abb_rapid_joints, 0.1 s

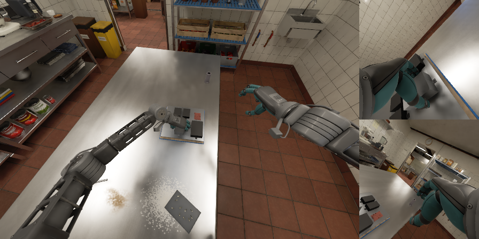R joints 96 78 -92 125 48 -37 51, 569 -241 1105, 47 17 -87, 81 30 50, 62, tips 15 8 125, 24 85 125, 6 85 126, -10 40 66. L joints 51 23 -59 75 77 -62 -63, 593 29 816, 23 -1 -97, 8 100 1, 74, tips 15 -2 124, 21 -90 125, 4 -90 125, -12 -91 122. Torso joints 324. Base. Head 4 57. Camera 230 5 1475, 55 4 -84, 7 -100 0
T_ROB_R: MoveAbsJ [96.2,77.7,-92.3,125.5,47.9,-37.2,50.7], vmax, fine, tool0;
T_ROB_R: g_MoveTo 62.1;
T_ROB_R: Set_thumb [15.1,8.2,124.7];
T_ROB_R: Set_index [24.1,85.3,125.5];
T_ROB_R: Set_middle [6.4,85.3,125.7];
T_ROB_R: Set_ring [-10.1,40.0,66.1];
T_ROB_L: MoveAbsJ [51.1,22.7,-59.0,74.9,76.7,-61.6,-63.0], vmax, fine, tool0;
T_ROB_L: g_MoveTo 73.7;
T_ROB_L: Set_thumb [15.3,-1.7,124.3];
T_ROB_L: Set_index [21.1,-90.5,125.1];
T_ROB_L: Set_middle [3.8,-90.3,124.9];
T_ROB_L: Set_ring [-12.0,-90.7,122.0];
Set_torso [323.9];
Set_base [0.0,0.0,0.0];
Set_head [3.9,56.9];

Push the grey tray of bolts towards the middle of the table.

T_ROB_R: MoveAbsJ [96.2,77.7,-92.3,125.5,47.8,-37.2,50.8], vmax, fine, tool0;
T_ROB_R: g_MoveTo 62.4;
T_ROB_R: Set_thumb [15.2,7.9,124.7];
T_ROB_R: Set_index [24.1,85.4,125.5];
T_ROB_R: Set_middle [6.3,85.5,125.7];
T_ROB_R: Set_ring [-10.1,40.0,66.2];
T_ROB_L: MoveAbsJ [51.6,22.9,-58.8,75.7,76.7,-62.2,-62.3], vmax, fine, tool0;
T_ROB_L: g_MoveTo 73.0;
T_ROB_L: Set_thumb [15.4,-2.6,124.3];
T_ROB_L: Set_index [21.0,-91.2,125.0];
T_ROB_L: Set_middle [3.8,-91.3,124.9];
T_ROB_L: Set_ring [-11.9,-91.3,121.9];
